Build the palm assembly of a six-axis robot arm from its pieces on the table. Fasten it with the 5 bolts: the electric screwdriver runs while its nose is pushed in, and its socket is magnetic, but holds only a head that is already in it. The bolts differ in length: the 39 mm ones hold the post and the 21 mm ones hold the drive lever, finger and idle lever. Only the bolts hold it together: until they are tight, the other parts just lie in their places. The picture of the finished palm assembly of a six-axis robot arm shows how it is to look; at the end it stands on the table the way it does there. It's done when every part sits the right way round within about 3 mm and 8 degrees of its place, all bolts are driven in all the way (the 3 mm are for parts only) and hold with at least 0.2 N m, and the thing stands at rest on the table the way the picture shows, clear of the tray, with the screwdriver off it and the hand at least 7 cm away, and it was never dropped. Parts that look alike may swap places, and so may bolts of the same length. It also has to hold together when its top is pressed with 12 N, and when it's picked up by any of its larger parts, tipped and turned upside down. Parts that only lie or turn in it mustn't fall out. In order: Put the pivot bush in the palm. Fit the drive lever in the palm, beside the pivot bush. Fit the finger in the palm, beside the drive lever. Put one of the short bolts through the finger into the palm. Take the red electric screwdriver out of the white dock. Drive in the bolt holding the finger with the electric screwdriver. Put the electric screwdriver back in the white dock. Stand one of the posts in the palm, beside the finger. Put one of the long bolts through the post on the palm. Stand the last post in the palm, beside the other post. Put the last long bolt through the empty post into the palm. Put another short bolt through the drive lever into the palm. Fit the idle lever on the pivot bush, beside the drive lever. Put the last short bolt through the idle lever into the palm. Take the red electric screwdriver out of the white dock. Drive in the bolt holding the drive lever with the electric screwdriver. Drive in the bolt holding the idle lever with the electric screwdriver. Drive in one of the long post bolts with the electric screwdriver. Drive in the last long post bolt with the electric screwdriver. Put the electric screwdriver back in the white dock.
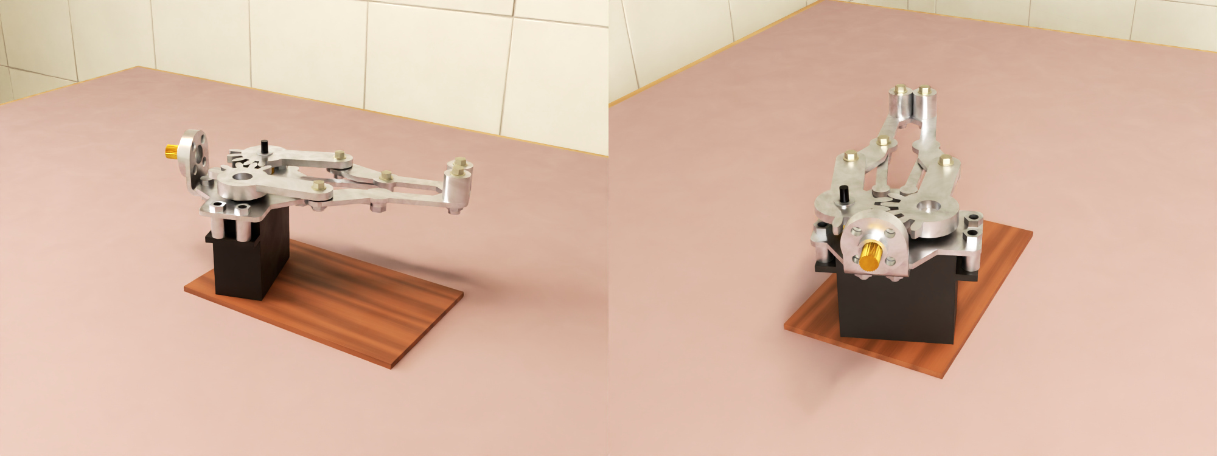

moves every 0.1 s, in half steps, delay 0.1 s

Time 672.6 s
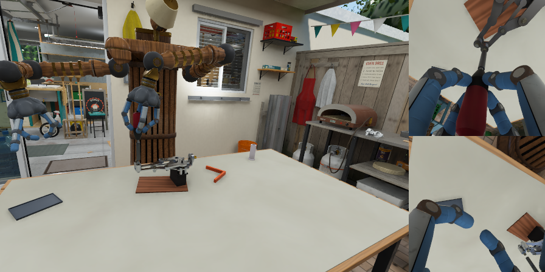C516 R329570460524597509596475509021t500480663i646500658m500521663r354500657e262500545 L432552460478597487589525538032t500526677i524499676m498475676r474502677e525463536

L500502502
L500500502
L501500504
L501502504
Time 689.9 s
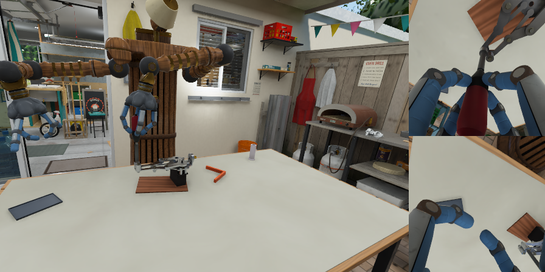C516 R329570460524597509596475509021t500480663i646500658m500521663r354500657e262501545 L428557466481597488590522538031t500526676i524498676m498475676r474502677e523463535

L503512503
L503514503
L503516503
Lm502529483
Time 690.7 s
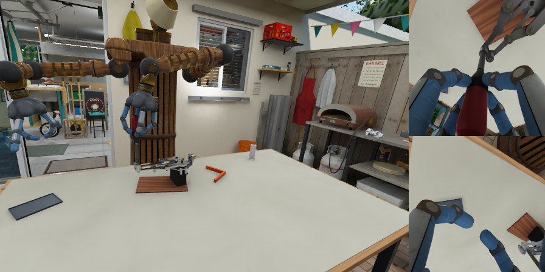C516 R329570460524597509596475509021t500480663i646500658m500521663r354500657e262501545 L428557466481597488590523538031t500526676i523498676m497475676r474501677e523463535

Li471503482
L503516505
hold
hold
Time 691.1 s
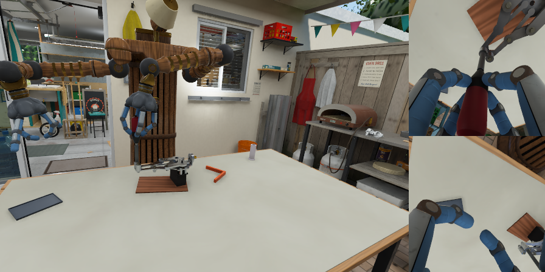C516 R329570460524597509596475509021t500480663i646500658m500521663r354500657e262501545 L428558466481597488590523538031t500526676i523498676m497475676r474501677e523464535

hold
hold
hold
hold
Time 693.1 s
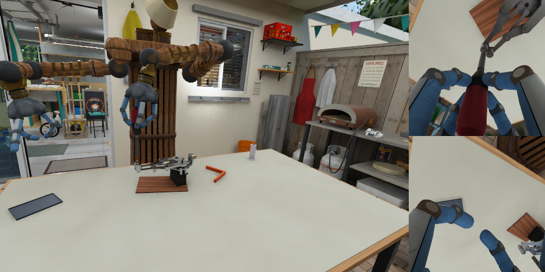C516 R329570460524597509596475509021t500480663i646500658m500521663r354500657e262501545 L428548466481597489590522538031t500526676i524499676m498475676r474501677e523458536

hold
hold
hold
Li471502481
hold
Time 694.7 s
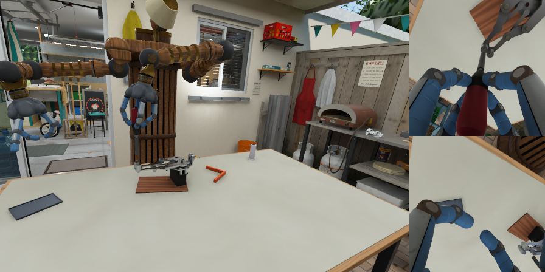C516 R329570460524597509596475509021t500480663i646500658m500521663r354500657e262501545 L428548466481597489590522538031t500526676i524498676m498475676r474501677e523459536

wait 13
Lm501530482
hold
hold
hold
hold
hold
hold
Lr530498482
hold
hold
hold
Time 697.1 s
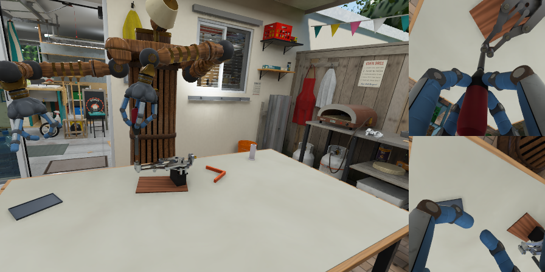C516 R329570460524597509596475509021t500480663i646500658m500521663r354500657e262501545 L428548466481597489590522538031t500526676i524498676m498475676r474502677e523459536

hold
hold
Li471502481
hold
hold
hold
hold
Lt500479488
hold
hold
Lr531497481
Lt500478487
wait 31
L503494503
L505482505
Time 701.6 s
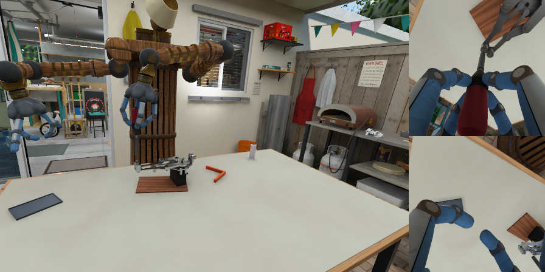C516 R329570460524597509596475509021t500480663i646500658m500521663r354500657e262501545 L428548466481597489590522538031t500526676i524498676m498475676r474502677e523459536

L511468510500498500500
L531468525502490500500e521478517
L554478542504480501500
L574492556509470502500e565502537
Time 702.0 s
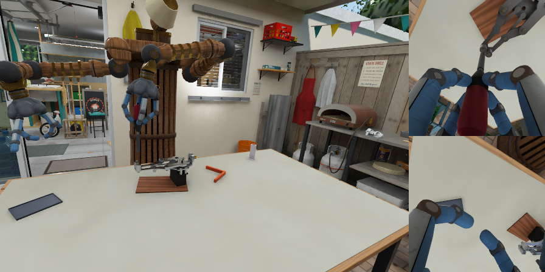C516 R329570460525597509596475509021t500480663i646500658m500521663r354500657e262501545 L431544468481598489588522541031t500526676i524498676m498475676r474502677e526455539

L584500561511462501500
L588504562511458501500
L587506565513454501500e564502550
L585506565512452499500e566518549
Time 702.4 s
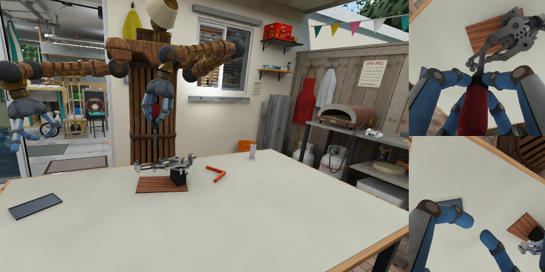C516 R330570460524597509596475509021t500480663i646500658m500521663r354500657e262501545 L449544481483598490573520565031t500526676i524498676m498475676r474502677e542453550

L585506565512450499500
L587506565514446499500
L586506563514444499500e556510558
L586506563512444499500
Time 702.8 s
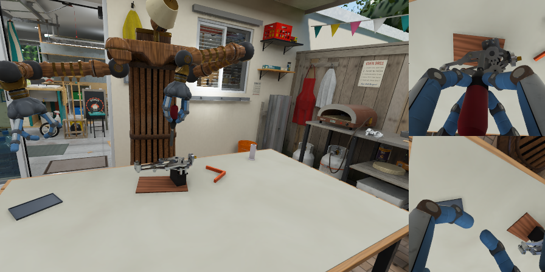C516 R329570460525597509596475509021t500480663i646500658m500521663r354500657e262501545 L467546495487599493543513590031t500526676i524498676m498475676r474502677e557453564

L586508563512442497500
L585506565514440497500e541500564
L583504566514438497500e546520567
L582504564511438495500
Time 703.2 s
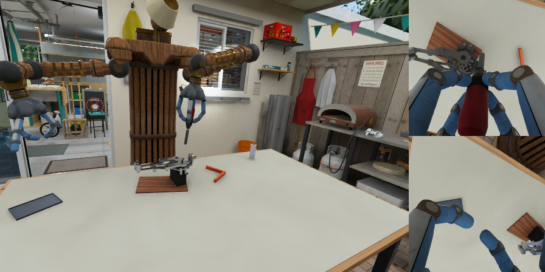C516 R329570460525597509596475509021t500480663i646500658m500521663r354500657e262501545 L486548509491599496499504600031t500526676i524498676m498475676r474502677e568454580

L584504561511438495500
L584504561511438493500e533510572
L582506562509438494500
L581506560509438494500
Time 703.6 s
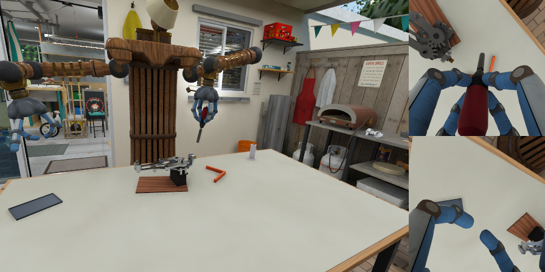C516 R329570460525597509596475509021t500480663i646500658m500521663r354500657e262501545 L504549522495600500453497588031t500526676i524498676m498475676r474502677e577455597

L581506560508440492500
L581506560508440490500e522514571
L583504559508438490500
L586504561506438490500
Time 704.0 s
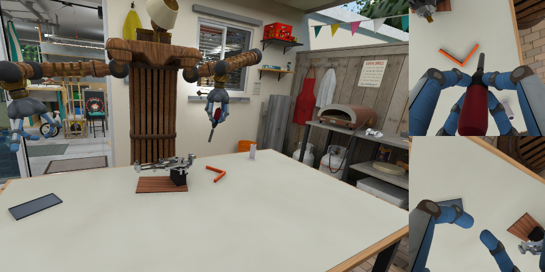C516 R329570460525597509596475509021t500480663i646500658m500521663r354500657e262501545 L522551536499600505417497556031t500526676i524498676m498475676r474502677e582455615

L584504563506438490500
L583504566503440489500e505500575
L584504563503442489500e507524577
L586506563503442489500
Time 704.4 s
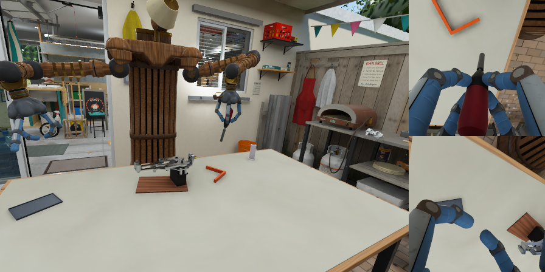C516 R329570460525597509596475509021t500480663i646500658m500521663r354500657e262501545 L541553549503600509401502511031t500526676i524498676m498475676r474502677e583454634

L584506563503444487500
L584504563503446487500
L582506564503448487500e486486559
L582506564501452487500
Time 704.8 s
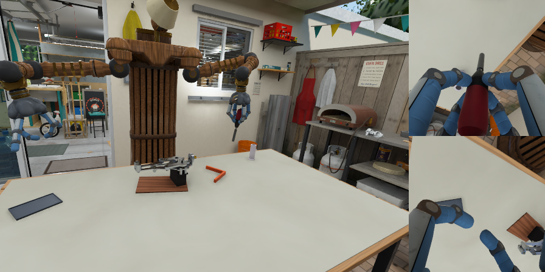C516 R330570460524597509596475509021t500480663i646500658m500521663r354500657e262501545 L560555563507599513406511468031t500526676i524498676m498476676r474502677e582456651

L584502561501454487500e485488553
L586502563501456487500
L584504561499460490500e484492543
L576506555499466490500
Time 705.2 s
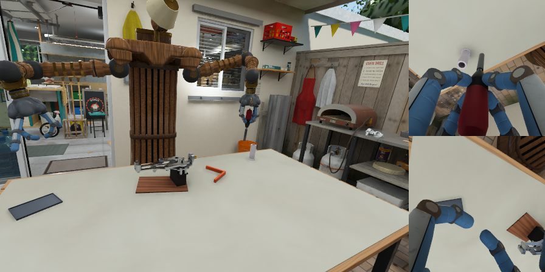C516 R329570460524597508596475509021t500480663i646500658m500521663r354500657e262501545 L579556577510598517425518437031t500526676i524498676m498476676r474502677e578454665

L564506550500472492500
L544510536500482494500
L528516522e499506504
L513512509
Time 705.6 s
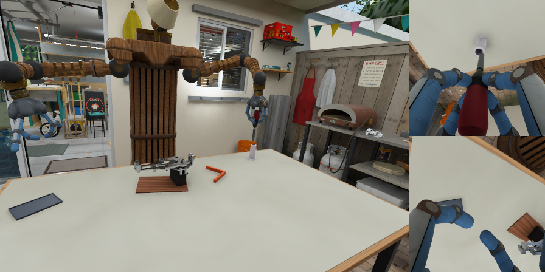C516 R330570460524597508596475509021t500480663i646500658m500521663r354500657e262501545 L594559588511598519441522422031t500526676i524498676m498476676r474502677e575454673

hold
hold
hold
hold
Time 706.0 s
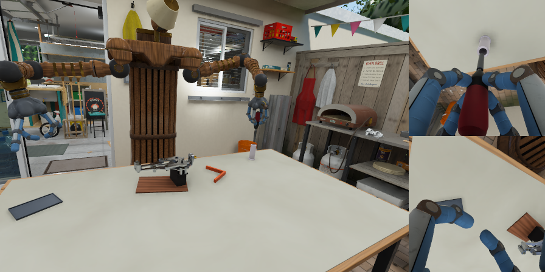C516 R330570460524597509596475509021t500480663i646500658m500521663r354500657e262501544 L596561589511597519442522422031t500526676i524498676m498476676r474502677e575455673

hold
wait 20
L500500502498500500500
L501508504495500503500
L501514506495500505500
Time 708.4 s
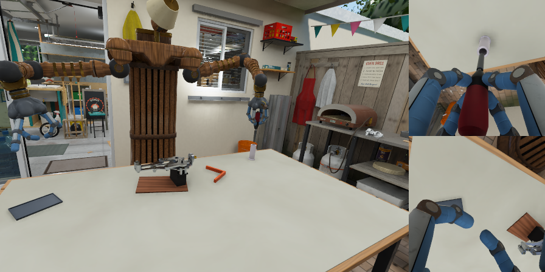C516 R330570460524597509596475509021t500480663i646500658m500521663r354500657e262501545 L596561589511598519441522422031t500526676i524498676m498476676r474502677e575455673

L501512504497500503500
L500510502
L500504502498500500500
L498502500
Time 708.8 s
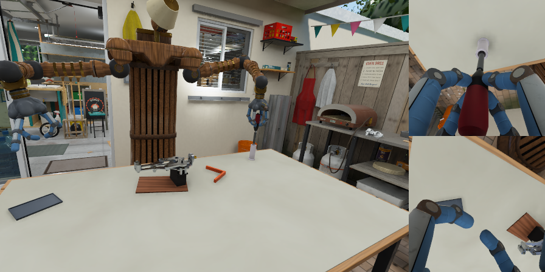C516 R330570460524597508596475509021t500480663i646500658m500521663r354500657e262501545 L596564589509598516441518421031t500526676i524498676m498476676r474502677e576458675

L498504500500500500500
L499510502
L500512502
L499518502
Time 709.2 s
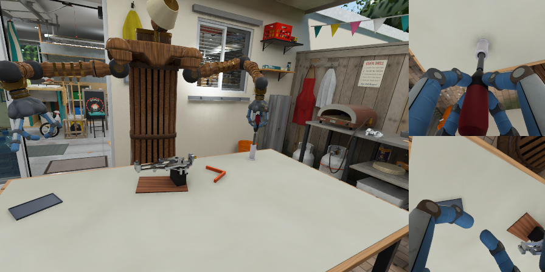C516 R330570460524597509596475509021t500480663i646500658m500521663r354500657e262501545 L596566589509598516441518421031t500526676i524498676m498476676r474502677e576460675

L497528503e508514492
L499538502
L500546502
L499552502
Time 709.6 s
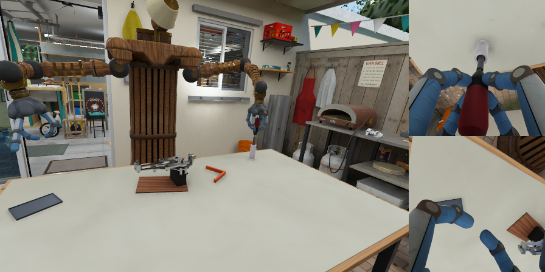C516 R330570460524597509596475509021t500480663i646500658m500521663r354500657e262501545 L596573589509598516441518421031t500526676i524498676m498476676r474502677e578464674

L498548500e509530487
L499542502
L499530502
L499522502
